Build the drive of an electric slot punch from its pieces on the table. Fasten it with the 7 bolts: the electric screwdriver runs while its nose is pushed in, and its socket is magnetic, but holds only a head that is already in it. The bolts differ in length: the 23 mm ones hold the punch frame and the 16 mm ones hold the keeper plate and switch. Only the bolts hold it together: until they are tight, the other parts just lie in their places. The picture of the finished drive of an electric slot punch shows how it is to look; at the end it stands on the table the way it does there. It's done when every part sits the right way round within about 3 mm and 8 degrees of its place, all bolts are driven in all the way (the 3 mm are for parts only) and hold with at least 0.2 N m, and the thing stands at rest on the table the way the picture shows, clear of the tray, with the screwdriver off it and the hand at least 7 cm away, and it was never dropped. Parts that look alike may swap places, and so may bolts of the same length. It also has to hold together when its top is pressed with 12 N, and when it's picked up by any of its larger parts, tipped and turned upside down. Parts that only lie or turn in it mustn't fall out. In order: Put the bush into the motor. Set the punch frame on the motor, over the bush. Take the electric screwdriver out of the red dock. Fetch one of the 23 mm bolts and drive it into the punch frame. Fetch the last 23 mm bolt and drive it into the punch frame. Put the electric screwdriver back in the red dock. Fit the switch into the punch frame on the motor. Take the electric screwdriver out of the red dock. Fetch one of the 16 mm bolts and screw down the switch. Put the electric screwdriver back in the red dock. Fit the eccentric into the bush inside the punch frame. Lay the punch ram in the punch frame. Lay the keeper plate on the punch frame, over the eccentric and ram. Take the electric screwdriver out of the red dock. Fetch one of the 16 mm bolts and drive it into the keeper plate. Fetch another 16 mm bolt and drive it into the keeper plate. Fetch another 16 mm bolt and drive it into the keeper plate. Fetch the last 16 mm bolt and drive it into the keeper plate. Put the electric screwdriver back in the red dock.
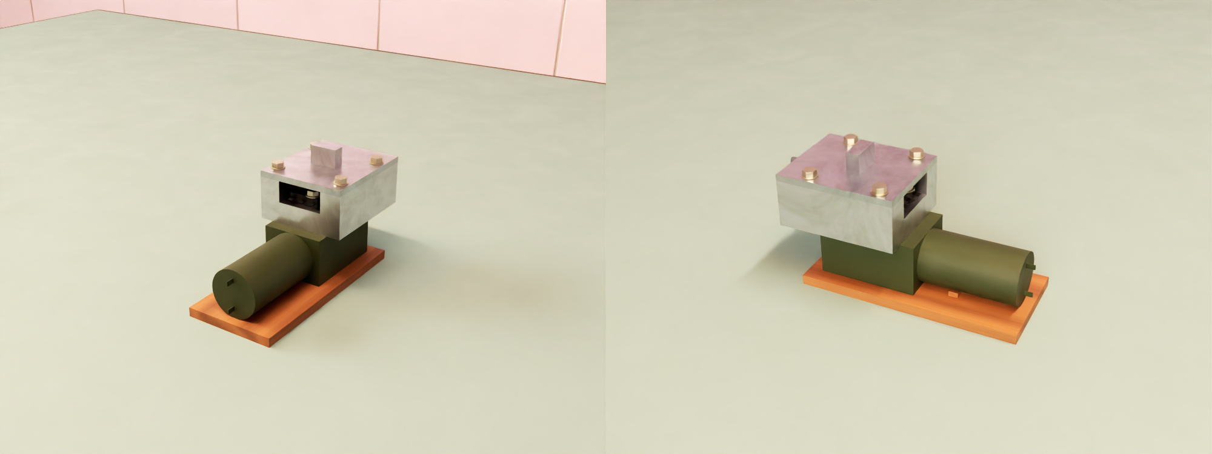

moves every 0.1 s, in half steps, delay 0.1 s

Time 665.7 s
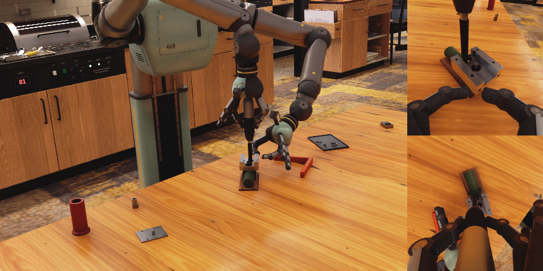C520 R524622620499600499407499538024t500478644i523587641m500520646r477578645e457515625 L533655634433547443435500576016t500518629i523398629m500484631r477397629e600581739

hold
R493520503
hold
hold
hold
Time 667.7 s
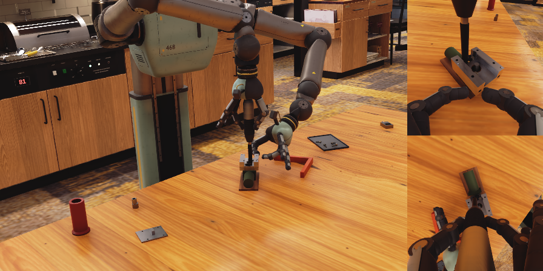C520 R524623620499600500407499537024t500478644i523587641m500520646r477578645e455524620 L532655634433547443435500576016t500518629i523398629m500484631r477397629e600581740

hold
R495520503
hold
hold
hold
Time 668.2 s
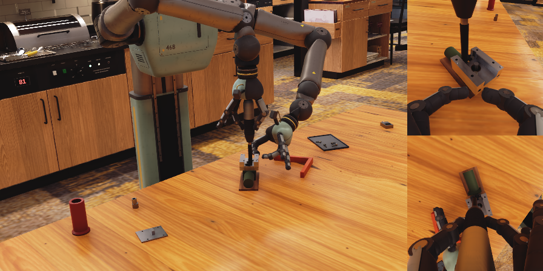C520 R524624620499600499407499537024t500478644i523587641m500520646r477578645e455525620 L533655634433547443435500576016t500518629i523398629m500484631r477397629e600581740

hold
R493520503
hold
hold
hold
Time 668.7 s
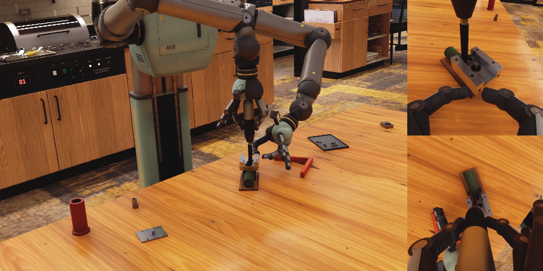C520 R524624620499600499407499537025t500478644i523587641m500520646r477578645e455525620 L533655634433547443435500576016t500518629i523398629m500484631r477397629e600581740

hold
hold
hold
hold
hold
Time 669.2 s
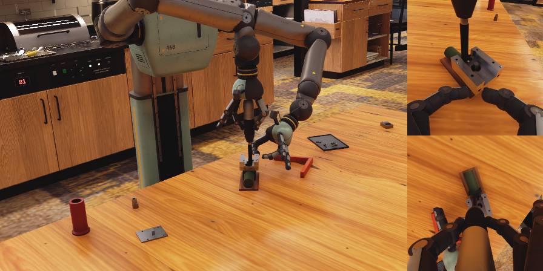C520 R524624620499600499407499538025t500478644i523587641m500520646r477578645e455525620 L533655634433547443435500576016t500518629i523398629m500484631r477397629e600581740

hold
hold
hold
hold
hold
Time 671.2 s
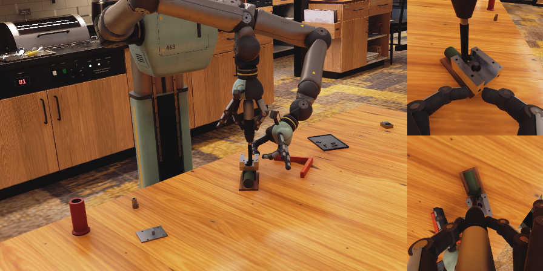C520 R524624620499600499407499538025t500478644i523587641m500520646r477578645e455525620 L533655634433547443435500576016t500518629i523398629m500484631r477397629e600581740

hold
hold
hold
hold
hold
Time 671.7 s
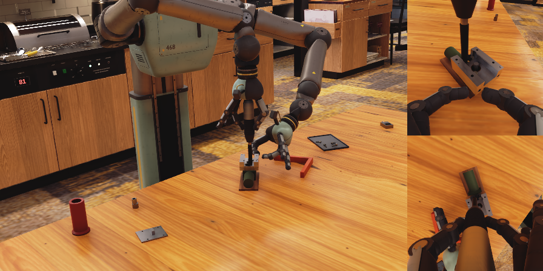C520 R524624620499600499407499538025t500478644i523587641m500520646r477578645e455525620 L533655634433547443435500576016t500518629i523398629m500484631r477397629e600581740

hold
hold
hold
hold
hold
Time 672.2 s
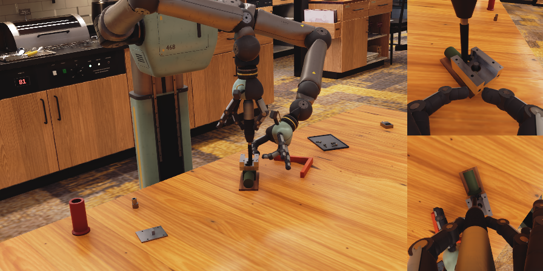C520 R524624620499600499407499538025t500478644i523587641m500520646r477578645e455525620 L533655634433547443435500576016t500518629i523398629m500484631r477397629e600581740

hold
hold
hold
hold
hold
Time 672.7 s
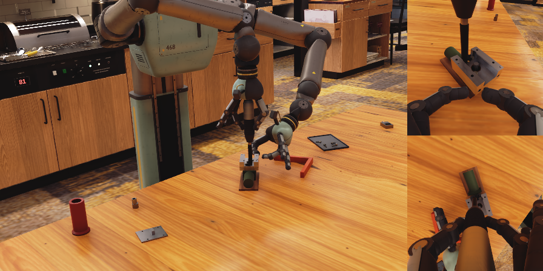C520 R524624620499600499407499538025t500478644i523587641m500520646r477578645e455525620 L533655634433547443435500576016t500518629i523398629m500484631r477397629e600581740

hold
hold
hold
hold
hold
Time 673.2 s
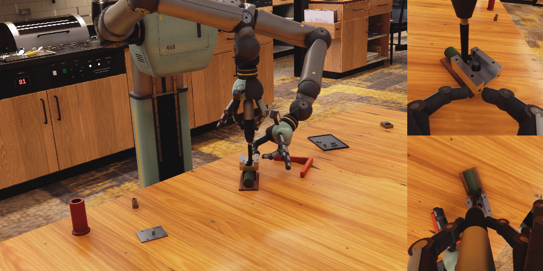C520 R524624620499600499407499538025t500478644i523587641m500520646r477578645e455525620 L533655634433547443435500576016t500518629i523398629m500484631r477397629e600581740

hold
hold
hold
hold
hold
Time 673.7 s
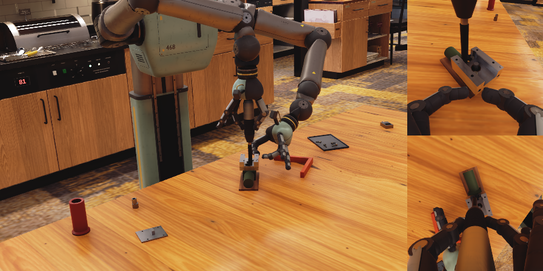C520 R524624620499600499407499538025t500478644i523587641m500520646r477578645e455525620 L533655634433547443435500576016t500518629i523398629m500484631r477397629e600581740

hold
hold
hold
hold
hold
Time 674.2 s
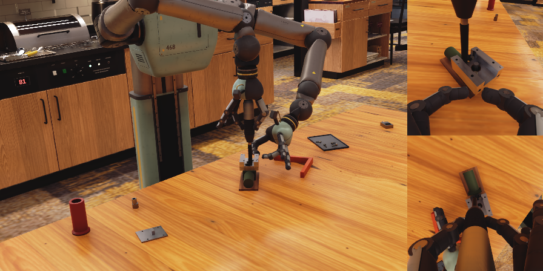C520 R524624620499600499407499538025t500478644i523587641m500520646r477578645e455525620 L533655634433547443435500576016t500518629i523398629m500484631r477397629e600581740

hold
hold
hold
hold
hold
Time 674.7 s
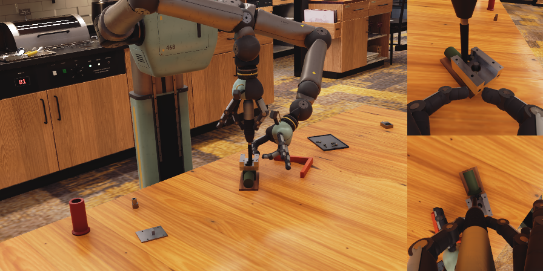C520 R524624620499600499407499538025t500478644i523587641m500520646r477578645e455525620 L533655634433547443435500576016t500518629i523398629m500484631r477397629e600581740

hold
hold
hold
hold
hold
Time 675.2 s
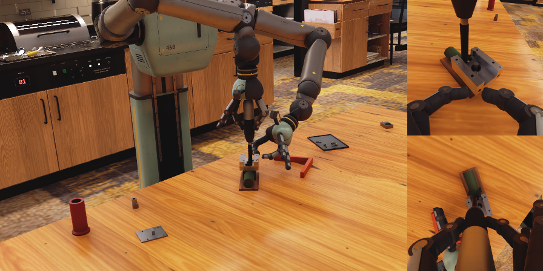C520 R524624620499600499407499538025t500478644i523587641m500520646r477578645e455525620 L533655634433547443435500576016t500518629i523398629m500484631r477397629e600581740

hold
hold
hold
hold
hold
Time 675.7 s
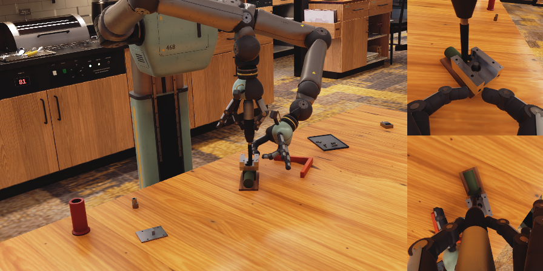C520 R524624620499600499407499538025t500478644i523587641m500520646r477578645e455525620 L533655634433547443435500576016t500518629i523398629m500484631r477397629e600581740

hold
hold
hold
hold
hold
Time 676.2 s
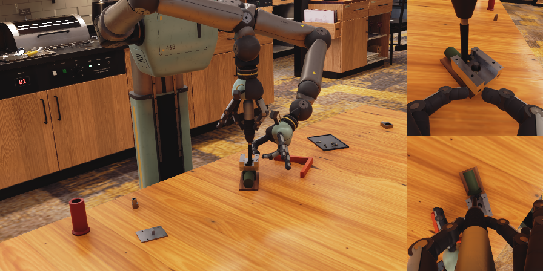C520 R524624620499600499407499538025t500478644i523587641m500520646r477578645e455525620 L533655634433547443435500576016t500518629i523398629m500484631r477397629e600581740

hold
hold
hold
hold
hold
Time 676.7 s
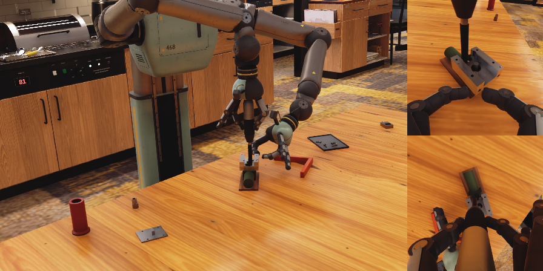C520 R524624620499600499407499538025t500478644i523587641m500520646r477578645e455525620 L533655634433547443435500576016t500518629i523398629m500484631r477397629e600581740

hold
hold
hold
hold
L499496498
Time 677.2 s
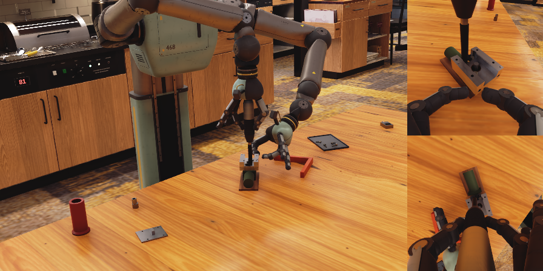C520 R524624620499600499407499538025t500478644i523587641m500520646r477578645e455525620 L533655634433547443435500576016t500518629i523398629m500484631r477397629e600581740

L499488498
L494476496
L487466491e503482492
L477470485
L468484480
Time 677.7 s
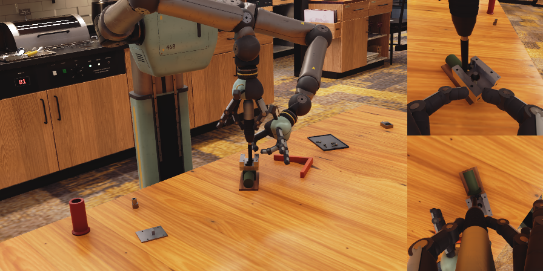C520 R524624620499600499407499538025t500478644i523587641m500520646r477578645e455524620 L531650633433547443435500576016t500518629i523398629m500484631r477397629e601579739

R495514503 L469496482
R496502500 L481502489
R496498502500500500500 L493506495
R496498502 L497508499
R495498503 L499512503502500499500
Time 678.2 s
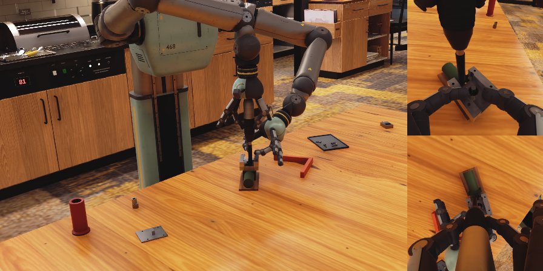C520 R524623620499600500407499538025t500478644i523587641m500520646r477578645e455524620 L526650629433547443435500576016t500518629i523398629m500484631r477397629e600580735

L498516505
R496498500 L498512505502500499500
R497496499 L497506504
R498484501
R497466504 Lm500499501
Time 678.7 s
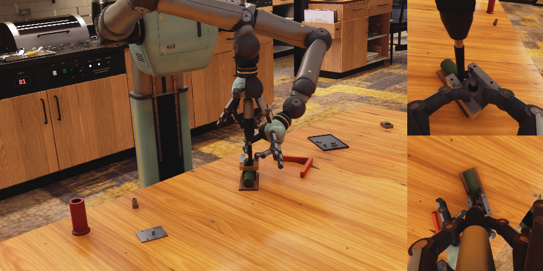C520 R524622620499600500407499538025t500478644i523587641m500520646r477578645e454523620 L526652630433547443435499576016t500518629i523398629m500484630r477397629e599581735

R496456502 L496500502t500504500m500495501
R496462502 L496494500500500500500t500507500m500490501
R492472497 L496488497498500501500t500507500m500489501
R483486493 L496486497m500494500
R464494482 L497482499m500499500
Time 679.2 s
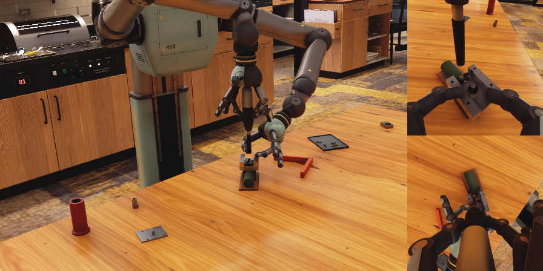C520 R523614620499600500407499538025t500478644i523587641m500520646r477578645e452519621 L526651630433547443435499576031t500524629i523398629m500475631r477397629e599581735

R441496471 L498474501
R423494460 L503474505500500496500
R410494452 L509482509502502490500m500501500
R404494449e419494484 L526484516505506482500e512462501
R404496449 L547478528508510470500
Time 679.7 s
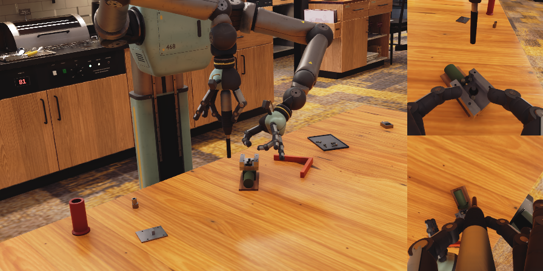C520 R504613609499600500407499537025t500478644i523587641m500520646r477578645e437518615 L528646631434551444436502577032t500525629i523398629m500476631r477397629e601578736

R408494451 L563472538509514460500
R405492451 L571468546513520454500
R406492448 L574464547516522450500e508422494
R405494446501500502500e432500502 L576462547518524449500
R408494449 L576462547519524453500e497430479
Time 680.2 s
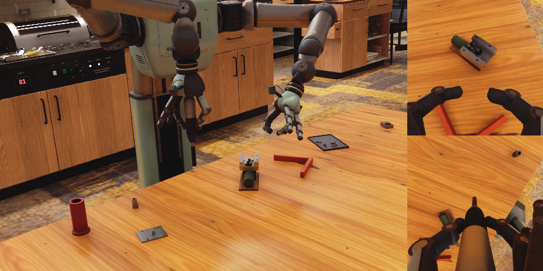C520 R479613595499600500407499537025t500478644i523587641m500520646r477578645e412518613 L547638642454579460453516587032t500525629i523398629m500476631r477397629e604559739

R408492449e438500506 L577462545522526454500
R406498448 L576468547525528455500e490444465
R405494446 L575466546526528456500
R408490447 L573464540526528461500
R407494450 L568472538525526465500e477438458
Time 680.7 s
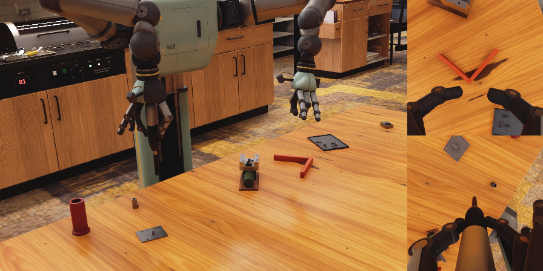C520 R453611580499600501407499537025t500478644i523587641m500520646r477578645e394519616 L569629655484598486483511598032t500525629i523398629m500476631r477397629e603542735

R408494449e463508511 L550478529519520475500e476438465
R407496450 L532482520512512483500
R406496452 L515490513506506490500e489478481
R409494455 L505498506
R411492454 L502500504502500499500
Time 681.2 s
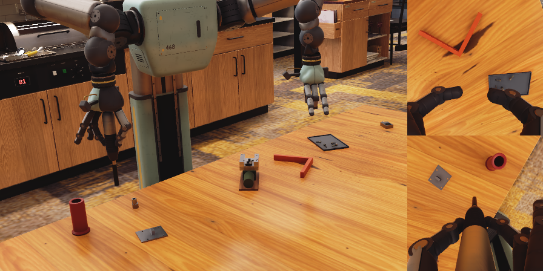C520 R427611565499600501407499537025t500478644i523587641m500520646r477578645e381523619 L579625661500600499497501600032t500525629i523398629m500476631r477397629e599530729

R413492453e495502503
R424494459
R440498469 L499498503
R460504482
R480504490
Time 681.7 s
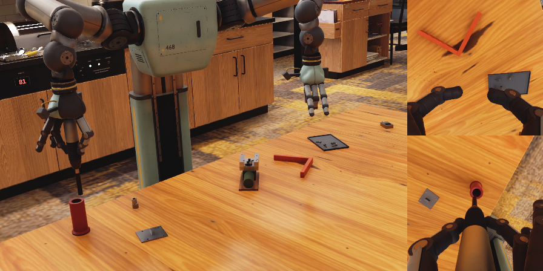C520 R407611554499600501407499537025t500478644i523587641m500520646r477578645e378524620 L579625661500600500497500600032t500525629i523398629m500476631r477397629e599530728

R493502499
R499498503
hold
hold
hold
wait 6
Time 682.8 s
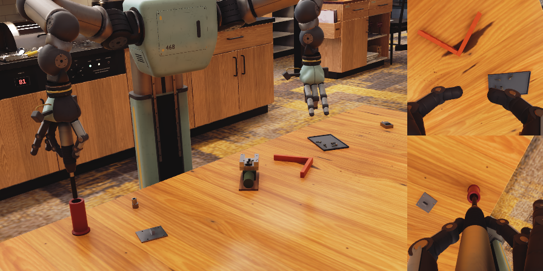C520 R405612553499600500407499537025t500478644i523587641m500520646r477578645e378525620 L579625661500600500497500600032t500525629i523398629m500476631r477397629e599530728

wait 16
R502498504
R502502504
R504512503
R503530501499500498500
R501546502e498536487
R499560503e496550487
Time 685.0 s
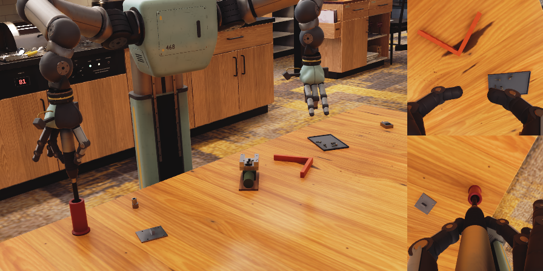C520 R405618552499600501407499537025t500478644i523587641m500520646r477578645e378527619 L579625661500600500497500600032t500525629i523398629m500476631r477397629e599530728

R499564503
R499554503e502538490
R500536504
R500526504
R502514504
